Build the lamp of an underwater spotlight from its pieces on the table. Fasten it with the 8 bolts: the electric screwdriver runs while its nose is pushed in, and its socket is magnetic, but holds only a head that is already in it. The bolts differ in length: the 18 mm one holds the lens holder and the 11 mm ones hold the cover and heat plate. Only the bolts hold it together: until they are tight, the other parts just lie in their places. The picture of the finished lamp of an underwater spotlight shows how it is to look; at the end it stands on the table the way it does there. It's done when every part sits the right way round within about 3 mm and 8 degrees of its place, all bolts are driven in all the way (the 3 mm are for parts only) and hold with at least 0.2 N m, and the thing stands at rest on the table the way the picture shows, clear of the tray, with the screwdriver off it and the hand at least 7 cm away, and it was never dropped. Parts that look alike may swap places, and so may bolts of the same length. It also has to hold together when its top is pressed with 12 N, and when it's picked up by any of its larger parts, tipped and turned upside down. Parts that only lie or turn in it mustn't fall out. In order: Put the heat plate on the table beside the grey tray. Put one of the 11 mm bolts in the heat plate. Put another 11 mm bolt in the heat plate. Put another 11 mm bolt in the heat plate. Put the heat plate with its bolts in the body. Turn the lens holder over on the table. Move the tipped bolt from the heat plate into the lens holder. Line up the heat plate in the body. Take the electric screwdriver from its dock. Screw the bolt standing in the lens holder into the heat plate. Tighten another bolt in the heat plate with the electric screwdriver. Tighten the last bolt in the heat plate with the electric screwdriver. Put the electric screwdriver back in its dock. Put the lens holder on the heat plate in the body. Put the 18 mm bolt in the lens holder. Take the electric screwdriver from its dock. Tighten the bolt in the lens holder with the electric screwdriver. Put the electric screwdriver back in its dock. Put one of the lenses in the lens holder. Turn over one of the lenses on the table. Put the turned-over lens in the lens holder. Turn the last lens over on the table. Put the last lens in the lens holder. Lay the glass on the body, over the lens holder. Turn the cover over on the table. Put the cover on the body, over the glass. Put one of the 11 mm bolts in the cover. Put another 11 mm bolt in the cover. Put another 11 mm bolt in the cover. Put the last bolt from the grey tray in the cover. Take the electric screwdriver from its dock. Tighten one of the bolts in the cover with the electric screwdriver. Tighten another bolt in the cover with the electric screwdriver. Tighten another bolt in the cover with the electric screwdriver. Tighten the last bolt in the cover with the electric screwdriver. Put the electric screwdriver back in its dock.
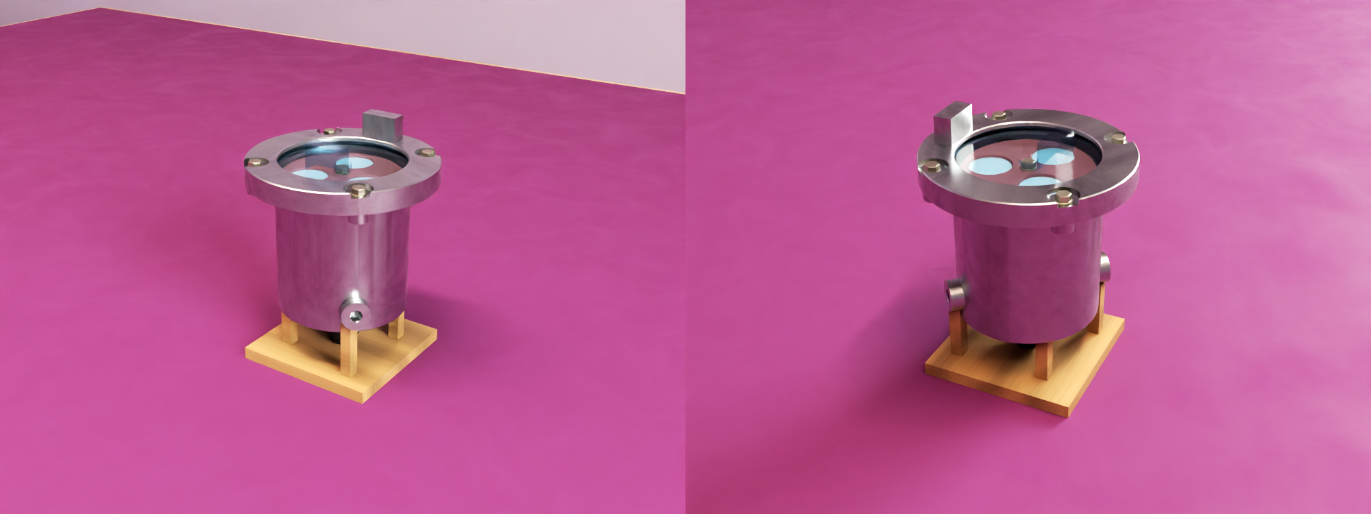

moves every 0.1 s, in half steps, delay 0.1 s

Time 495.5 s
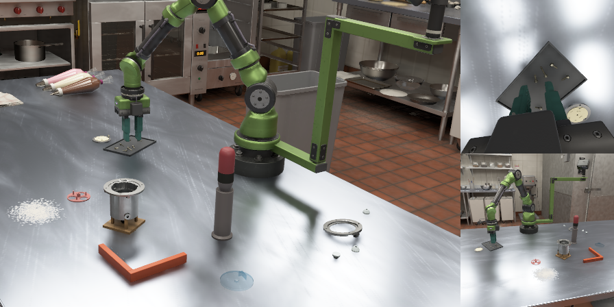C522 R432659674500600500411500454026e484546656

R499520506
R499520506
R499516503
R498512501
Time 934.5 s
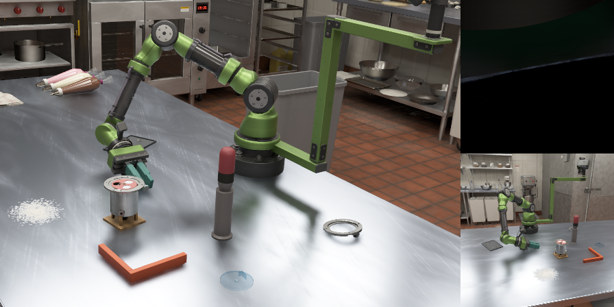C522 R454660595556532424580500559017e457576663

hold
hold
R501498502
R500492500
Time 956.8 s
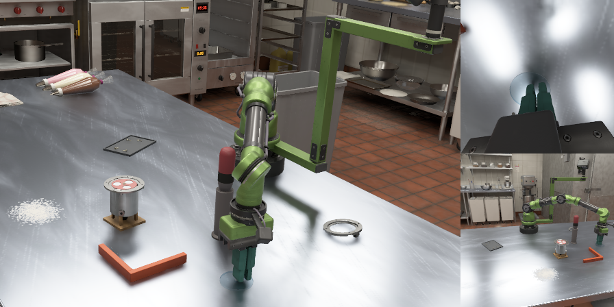C522 R513664501500600500588500548007e519587576

R499488498e492494503
R497478502500496500500
R493466507500490500500
R486454511500478500500
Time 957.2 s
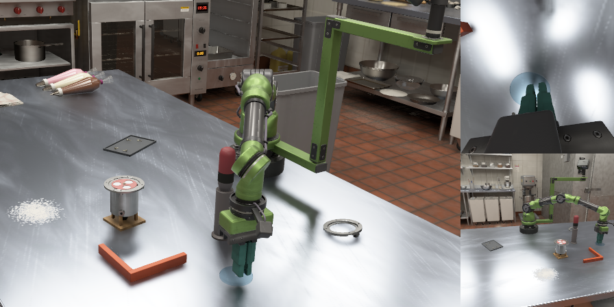C522 R512659501500600500586500551007e517584577

R479448519500464500500
R470450524500452500500
R468454528502446499500
R466456529502442499500
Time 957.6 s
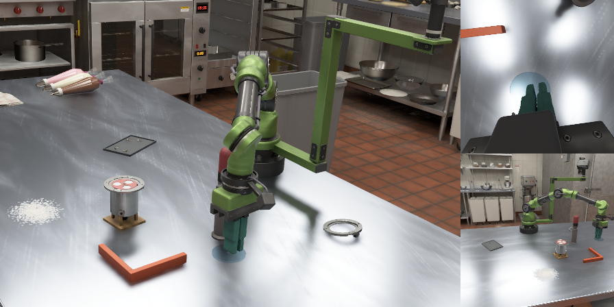C522 R507649505500600500568500573007e514576581

R463458528500440500500
R465460530500440500500
R465462530500440500500
R465464530500440500500
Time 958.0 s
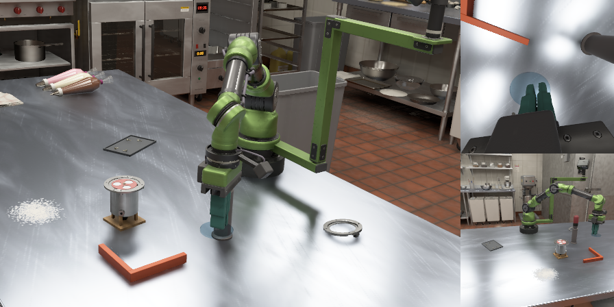C522 R498639513500600500523500597007e508566589

R465468530502440499500
R462472529503440501500
R462476529501440502500
R463480528500440500500
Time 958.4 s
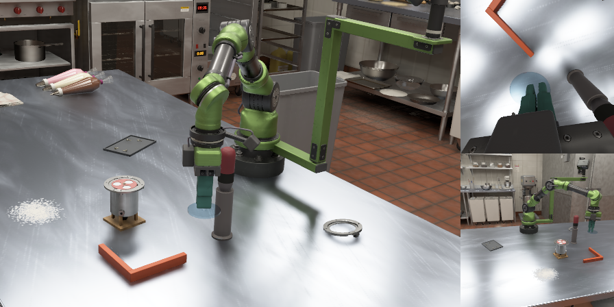C522 R491633518500600501483499599007e504562593

R463480528500440500500
R463480531500440500500
R460480530500440500500
R462482529502440499500e474490526
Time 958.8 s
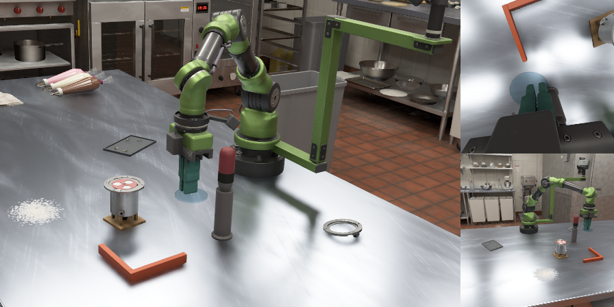C522 R483629525499600500441500581007e500558599

R465480530500440500500
R463482531500440500500
R462482529500440500500
R462486529501440502500
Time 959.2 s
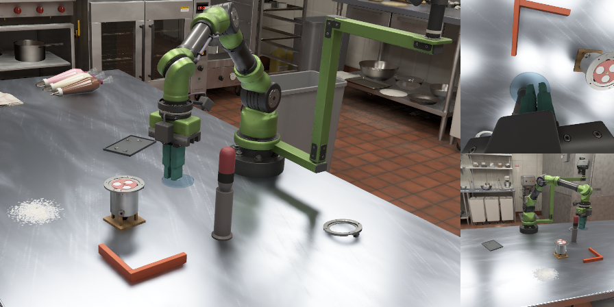C522 R474625532500600500411500546007e495555605

R465488530501440502500
R465490530500440500500
R465494530500440500500
R463498531502440499500
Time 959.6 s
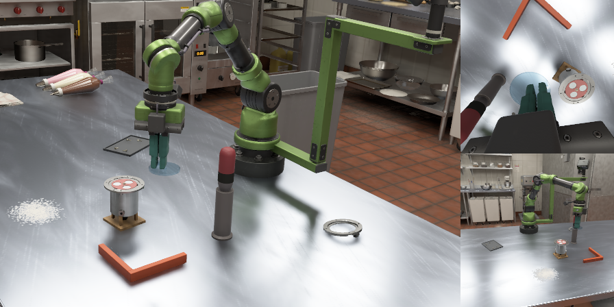C522 R466622539499600500400499502007e491553611

R465500530502440499500
R463504528500440500500
R465506527500440500500
R467506526500446500500
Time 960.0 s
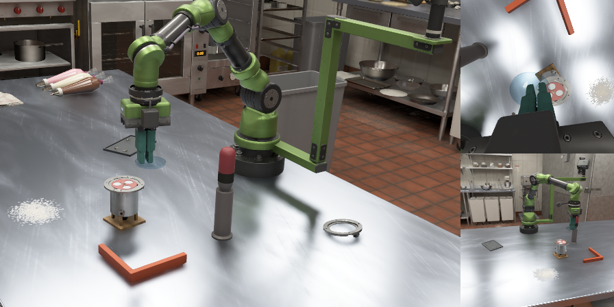C522 R458623545499600500410500457007e487552615

R472506523500454500500
R479504516500466500500
R486502511500478500500
R493500507500490500500
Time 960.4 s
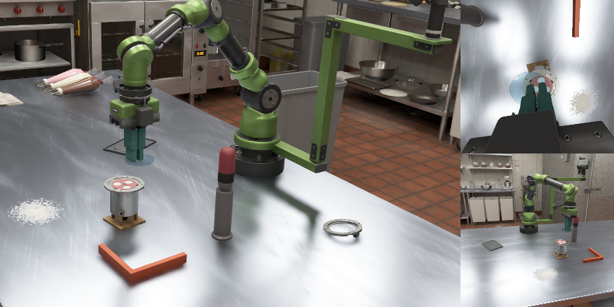C522 R452624549500600500427500431007e484553619

R498500501
hold
R500500500500500500500
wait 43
R497506502
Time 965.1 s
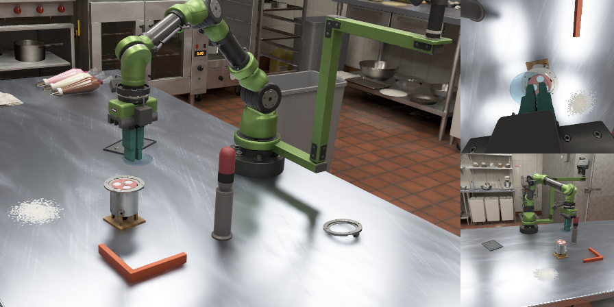C522 R451624550499600500429500429007e484553619

R492516503e489506505
R484530508
R475540513
R474544515500498500500
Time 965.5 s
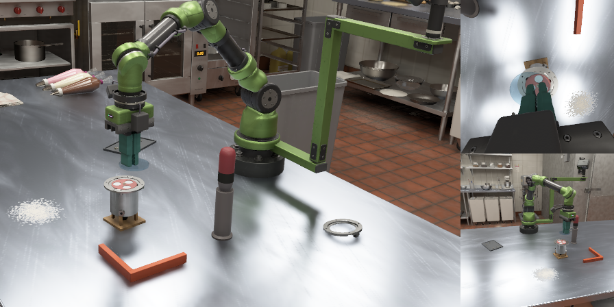C522 R448630551500600500429500429007e481555620

R474544512
R481538507
R489530505
R494520502
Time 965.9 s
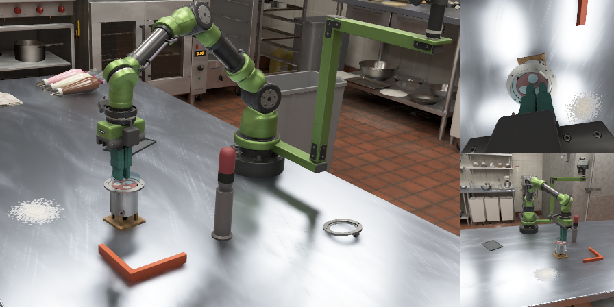C522 R444638553500600500430500429007e478557620

R499514498
R501508497
R500504500
R500504500
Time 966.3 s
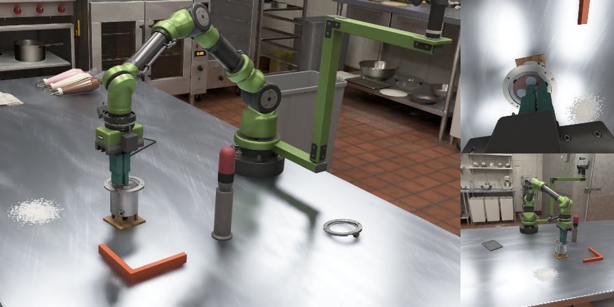C522 R444640553500600500430500429007e477558619

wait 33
R500504500500500500514
R500504500500500500513
hold
hold
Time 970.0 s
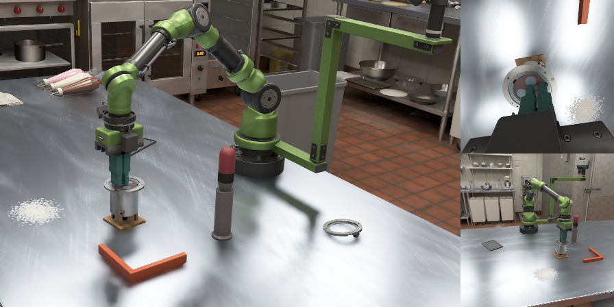C522 R444640553500600500430500429015e477558619

hold
hold
R502498499
R503492501
R506482501500502500500
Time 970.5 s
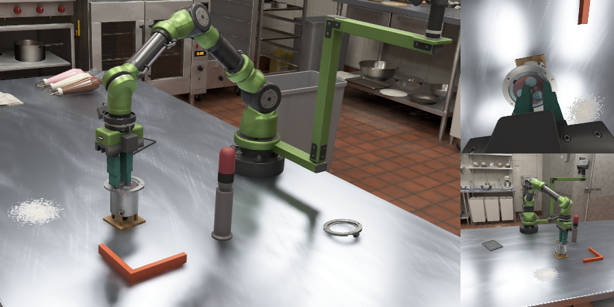C522 R444640553500600500430500429020e477559619

R511468502501506502500
R524454504503512505506
R541444505506522506500
R555440508510530505512
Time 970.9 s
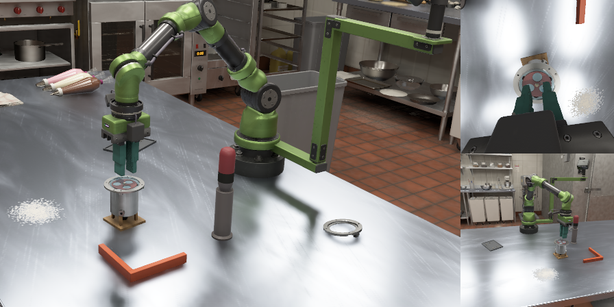C522 R449630554497600503423499436026e483553620

R567438512514536507500
R574438515515540509506
R576440515514540507500
R576444518516542506506
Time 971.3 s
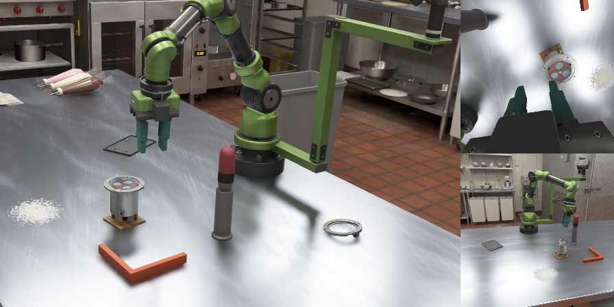C522 R465617557493599514408499461038e495546620

R578446521519544504500
R579450523520546501508
R582456521520548501500
R580468517521550499507
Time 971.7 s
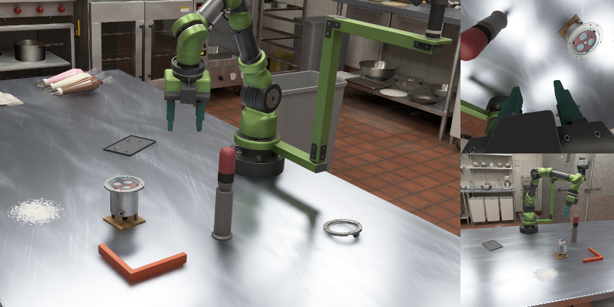C522 R481607561497596528400500491052e501543620

R579482516522552498500
R578494514523554495508
R575506513522556493500
R574512512522556490509
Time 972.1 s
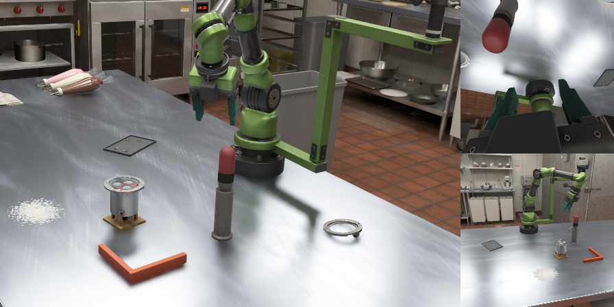C522 R498603565513590541405500531067e505543617

R575514513520556487500
R576516515519556485508
R574516515516556485500
R571518514515556483506
